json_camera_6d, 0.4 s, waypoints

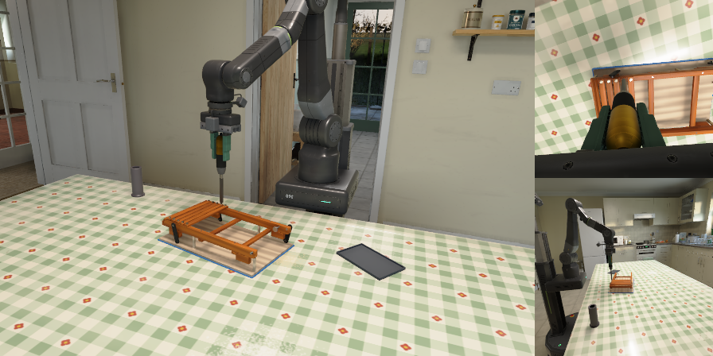R -133 -65 1096, -3 95 31, 83 19 -52, 29. Base. Camera 504, 3 -95 -31
{"arm": {"position": [-0.133, -0.065, 1.096], "rotation": [0.552, -0.246, 0.796, 0.833, 0.195, -0.518], "gripper": 0.029}, "base": [0.000, 0.000, 0.000]}

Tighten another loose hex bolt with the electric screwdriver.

{"arm": {"position": [-0.134, -0.059, 1.098], "rotation": [0.552, -0.246, 0.797, 0.833, 0.194, -0.518], "gripper": 0.019}, "base": [0.000, 0.000, 0.000]}
